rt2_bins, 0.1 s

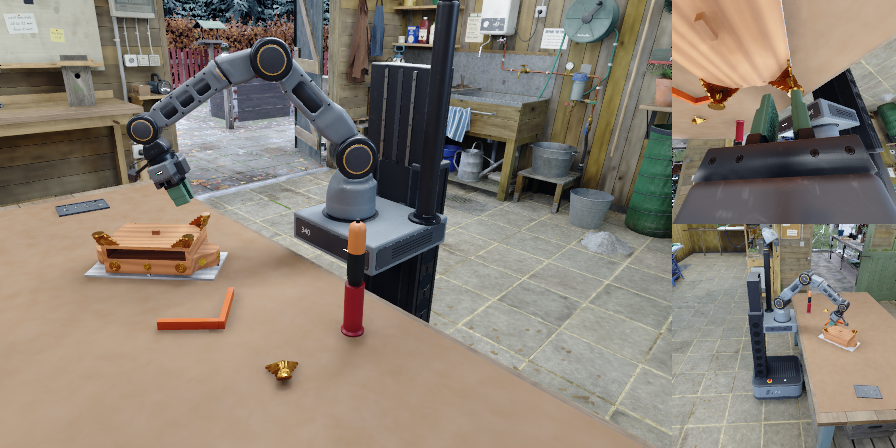R 440 -220 163, -29 25 -92, -70 -71 3, 19. Base. Camera 903 812 549, -64 -66 -39, -73 69 3

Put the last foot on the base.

0 131 142 128 126 128 120 203 128 128 128
